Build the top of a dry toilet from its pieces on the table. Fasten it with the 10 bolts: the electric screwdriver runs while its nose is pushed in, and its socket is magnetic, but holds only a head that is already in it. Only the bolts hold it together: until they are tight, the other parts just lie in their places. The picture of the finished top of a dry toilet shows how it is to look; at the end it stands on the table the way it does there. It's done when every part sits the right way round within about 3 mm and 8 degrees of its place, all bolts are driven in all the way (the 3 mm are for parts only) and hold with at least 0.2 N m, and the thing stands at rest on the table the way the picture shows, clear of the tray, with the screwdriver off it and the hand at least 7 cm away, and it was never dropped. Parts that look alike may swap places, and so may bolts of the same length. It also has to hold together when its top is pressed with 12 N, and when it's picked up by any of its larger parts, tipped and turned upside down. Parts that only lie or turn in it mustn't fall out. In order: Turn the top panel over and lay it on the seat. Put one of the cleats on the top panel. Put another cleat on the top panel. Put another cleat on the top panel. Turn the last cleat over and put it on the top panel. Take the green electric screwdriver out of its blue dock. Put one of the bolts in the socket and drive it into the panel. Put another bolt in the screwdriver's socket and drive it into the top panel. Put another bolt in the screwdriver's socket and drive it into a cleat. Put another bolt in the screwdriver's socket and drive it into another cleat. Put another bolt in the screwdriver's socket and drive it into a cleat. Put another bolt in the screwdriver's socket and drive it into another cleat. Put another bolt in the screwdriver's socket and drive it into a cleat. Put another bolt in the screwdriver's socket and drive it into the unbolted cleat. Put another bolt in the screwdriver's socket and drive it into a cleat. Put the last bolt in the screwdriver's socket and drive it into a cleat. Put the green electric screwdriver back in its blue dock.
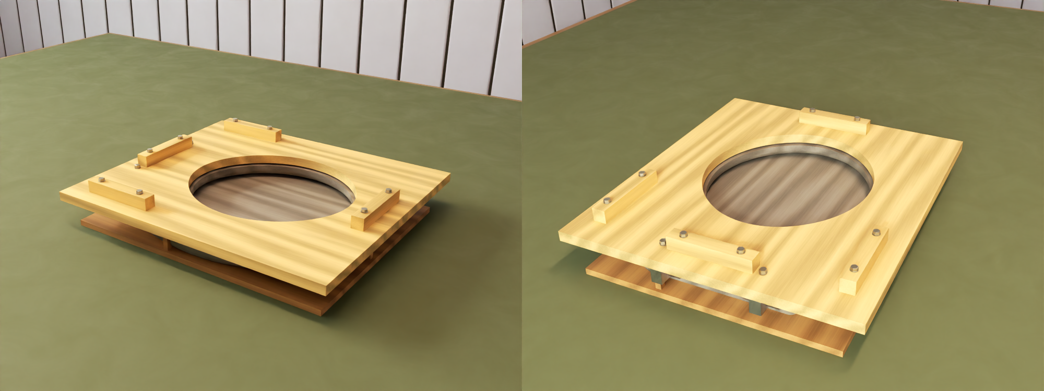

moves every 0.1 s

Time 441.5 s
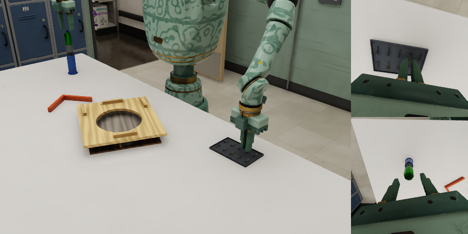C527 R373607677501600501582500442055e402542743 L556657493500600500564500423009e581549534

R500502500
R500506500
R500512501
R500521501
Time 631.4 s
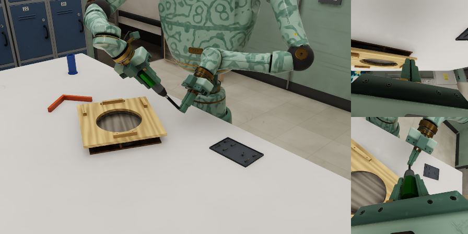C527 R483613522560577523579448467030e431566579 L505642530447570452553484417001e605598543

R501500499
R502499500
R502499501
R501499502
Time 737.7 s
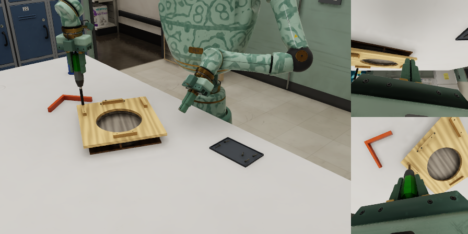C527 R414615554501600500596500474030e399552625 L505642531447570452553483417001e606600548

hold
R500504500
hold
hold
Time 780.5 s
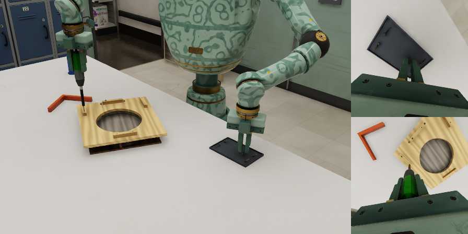C527 R418609542500600501596500473030e402551612 L553658491500600500595500469009e611584531

R500500500 L501502504
R500500500 L500503502
R501500500 L500504501
R501500500 L500504500
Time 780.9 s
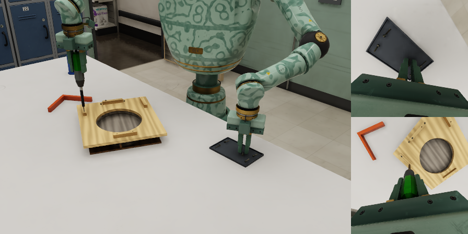C527 R418610542500600501596501474030e402552612 L553659492500600500595500470009e611584532

R500500501 L500504500
R500500501 L500503500
R500500501 L501503501
R501501500
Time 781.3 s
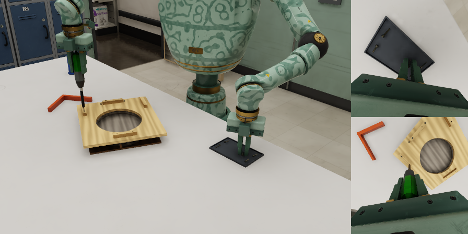C527 R418610542500600501596500474030e402552612 L553661492500600500595500470009e610585532

R501502500
R500503500 L500500500
R500503500
R500502500
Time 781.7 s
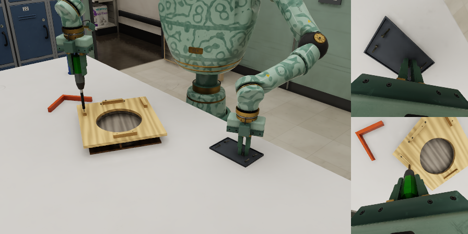C527 R418612542500600501596500474030e402553612 L553661492500600500595500470009e610585532

R500502500
hold
hold
R501499501
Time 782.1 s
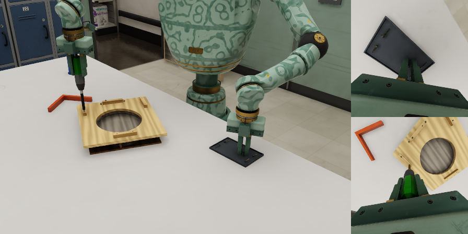C527 R418613542500600501596500474030e402553612 L553661492500600500595500470009e610585532

hold
hold
R500499500
hold
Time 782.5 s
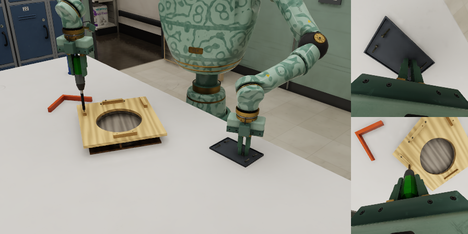C527 R418613542500600501596501473030e402553612 L553661492500600500595500470009e610585532

hold
hold
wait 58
L500500500500500500491
hold
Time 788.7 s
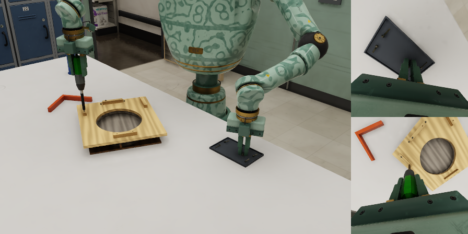C527 R418613542500600501596501474030e402553612 L553661492500600500595500470001e610585532

hold
hold
L501499500
L501496500
R500500500 L500491501
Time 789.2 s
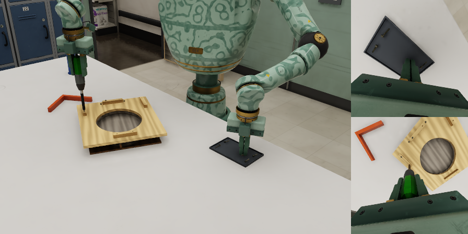C527 R418613542500600501596501474030e402553612 L554661492500600500595500470001e610585532

R500501500 L496485503499502501500
R500503501 L492480506498503502500
R500504501 L485479510496506505500
R500505500 L479482515494509507500
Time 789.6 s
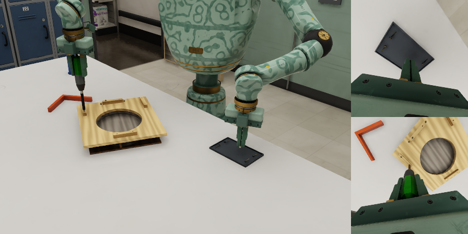C527 R418613542500600501596501473030e402553612 L551654494498600497594501467001e613583532

R500505500 L474488519491511508500
L472492521490512508500
R500504501499500500500 L470495521489513508500
R500504501 L469496522489513508500
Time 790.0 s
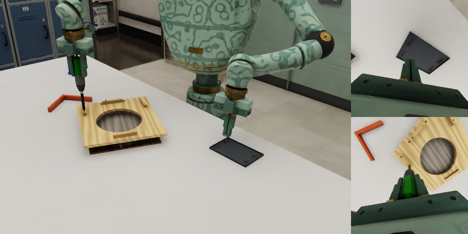C527 R418614542500600501596501473030e403554612 L539649503484597485586506449001e616585535

L470495522488512508500
R500504500 L471495522488512508500
L470495522487512507500
R500504500 L470495523487512507500
